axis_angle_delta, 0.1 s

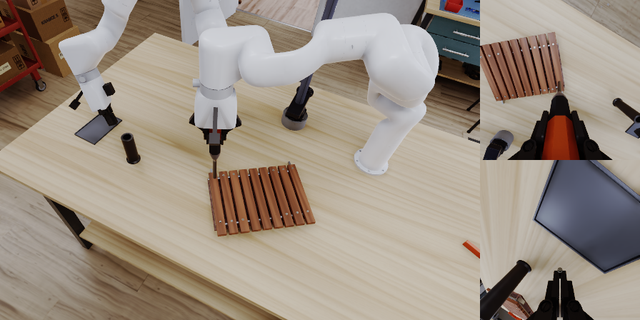R 388 -582 68, 14 42 -90, -82 -46 -34, 2. L 454 -125 282, 0 0 -100, 44 -90 0, 30. Camera 958 134 887, -59 -21 -78, -42 90 8

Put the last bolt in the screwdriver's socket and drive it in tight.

right position: -3.2 4.4 0.2; rotation: 0.20 -0.52 0.83 22.3; gripper: 0.0
left position: -4.2 -2.8 1.3; rotation: 0.00 0.00 -1.00 0.5; gripper: 0.0
